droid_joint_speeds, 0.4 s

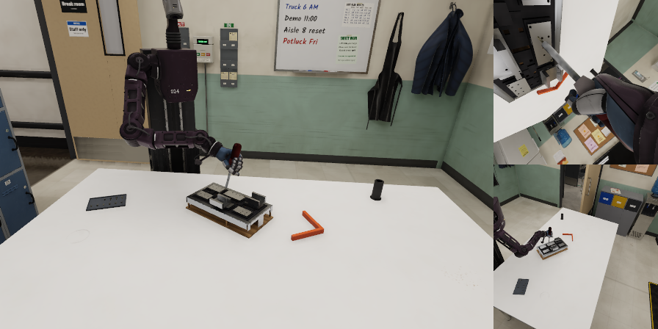R joints 40 19 -71 94 5 -36 -59, 547 85 187, 97 9 -23, -18 88 -43, 0, tips 31 53 86, 16 28 63, 5 27 63, -7 23 60, -18 22 60. Torso joints 774. Base. Camera 1461 -366 671, -81 43 -41, 46 89 2

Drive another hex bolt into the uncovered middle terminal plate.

[-0.02, 0.00, 0.00, -0.04, -0.02, 0.04, 0.00, 1.00, 0.000, 0.000, 0.000, 0.000, 0.000, 0.000, 0.000, 0.000, 0.000, 0.000, 0.000, 0.000, 0.000, 0.000, 0.000, 0.000, 0.000, 0.000, 0.000]
